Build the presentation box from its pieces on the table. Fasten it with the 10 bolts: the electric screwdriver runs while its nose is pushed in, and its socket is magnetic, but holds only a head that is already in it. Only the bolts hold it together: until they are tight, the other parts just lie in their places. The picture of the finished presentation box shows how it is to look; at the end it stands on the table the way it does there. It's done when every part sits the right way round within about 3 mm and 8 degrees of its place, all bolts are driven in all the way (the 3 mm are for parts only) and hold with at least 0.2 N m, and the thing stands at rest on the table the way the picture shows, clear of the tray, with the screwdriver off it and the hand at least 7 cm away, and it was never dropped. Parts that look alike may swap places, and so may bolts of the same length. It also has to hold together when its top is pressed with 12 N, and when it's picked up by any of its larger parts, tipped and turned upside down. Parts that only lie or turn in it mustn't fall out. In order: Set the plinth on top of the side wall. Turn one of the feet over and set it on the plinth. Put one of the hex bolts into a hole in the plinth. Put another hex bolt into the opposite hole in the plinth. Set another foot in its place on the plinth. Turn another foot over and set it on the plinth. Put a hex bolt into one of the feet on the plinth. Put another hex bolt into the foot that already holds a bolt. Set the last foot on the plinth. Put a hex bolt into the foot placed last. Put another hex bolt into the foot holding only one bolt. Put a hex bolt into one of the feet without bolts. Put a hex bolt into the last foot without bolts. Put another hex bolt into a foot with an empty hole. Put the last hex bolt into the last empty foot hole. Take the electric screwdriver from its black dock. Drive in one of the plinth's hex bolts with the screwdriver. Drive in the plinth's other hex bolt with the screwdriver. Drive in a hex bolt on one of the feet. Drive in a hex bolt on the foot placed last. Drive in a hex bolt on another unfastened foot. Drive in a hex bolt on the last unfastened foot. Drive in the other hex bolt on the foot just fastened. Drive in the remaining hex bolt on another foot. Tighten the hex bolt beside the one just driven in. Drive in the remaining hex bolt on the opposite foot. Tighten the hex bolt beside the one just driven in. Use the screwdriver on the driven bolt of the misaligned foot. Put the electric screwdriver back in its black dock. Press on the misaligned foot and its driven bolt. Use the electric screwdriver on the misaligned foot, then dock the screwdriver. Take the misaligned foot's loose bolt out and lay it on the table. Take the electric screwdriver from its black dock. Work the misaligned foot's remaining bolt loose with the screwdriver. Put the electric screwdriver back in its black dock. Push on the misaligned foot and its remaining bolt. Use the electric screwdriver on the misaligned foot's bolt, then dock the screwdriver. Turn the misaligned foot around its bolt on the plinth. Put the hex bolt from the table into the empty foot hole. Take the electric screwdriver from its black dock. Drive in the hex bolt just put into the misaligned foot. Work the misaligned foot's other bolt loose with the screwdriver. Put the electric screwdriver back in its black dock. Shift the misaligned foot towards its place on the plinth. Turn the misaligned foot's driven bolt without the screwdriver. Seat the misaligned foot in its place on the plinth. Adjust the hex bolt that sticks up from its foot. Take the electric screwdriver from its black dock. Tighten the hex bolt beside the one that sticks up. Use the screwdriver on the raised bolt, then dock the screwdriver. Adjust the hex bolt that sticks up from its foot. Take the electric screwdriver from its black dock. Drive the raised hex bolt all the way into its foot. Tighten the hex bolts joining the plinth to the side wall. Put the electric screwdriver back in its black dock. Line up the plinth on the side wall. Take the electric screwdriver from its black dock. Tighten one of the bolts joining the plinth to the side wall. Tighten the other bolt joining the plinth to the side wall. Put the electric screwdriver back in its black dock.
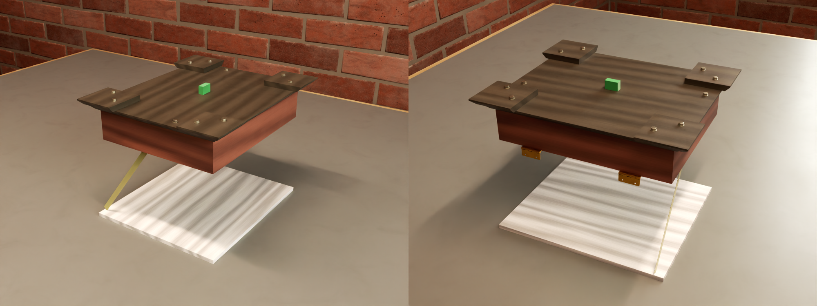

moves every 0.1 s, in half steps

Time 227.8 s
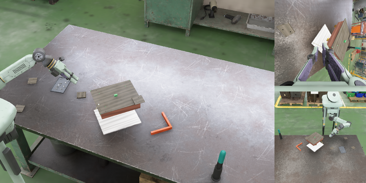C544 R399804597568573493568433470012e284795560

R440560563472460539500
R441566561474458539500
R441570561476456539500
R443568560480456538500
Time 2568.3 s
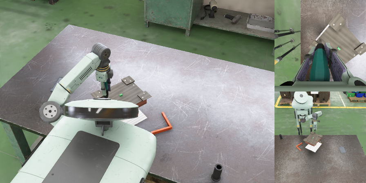C544 R453778547500600499533501594027e401752483

R502498500500610500500e500498500
R500498500500610500500e500500500
R500498500500610498500e498502498
R500498500500602498500e498504500
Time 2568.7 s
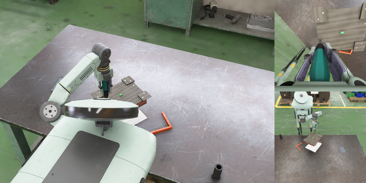C544 R453778547500600499590501544027e401753483

R500498500500566498500
hold
R500498500500506500500
hold
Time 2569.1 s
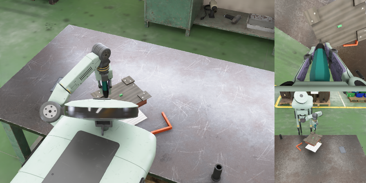C544 R453778547500600499597501524027e401753484

hold
hold
hold
hold
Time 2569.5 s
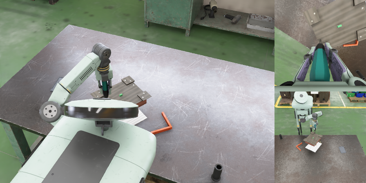C544 R453778547499600500597501524027e401753484

hold
hold
hold
hold
